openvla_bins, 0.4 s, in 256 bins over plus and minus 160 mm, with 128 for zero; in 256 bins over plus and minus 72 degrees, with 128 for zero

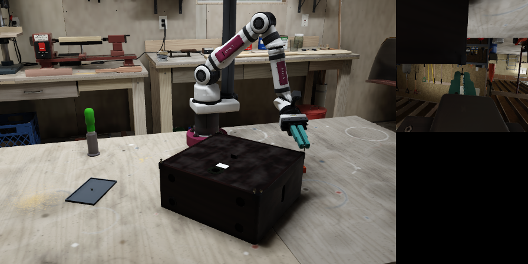R 310 35 1038, 4 56 -83, 100 -5 1, 6. Camera 553, 0 -94 -34

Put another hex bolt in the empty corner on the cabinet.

128 129 129 128 128 128 0
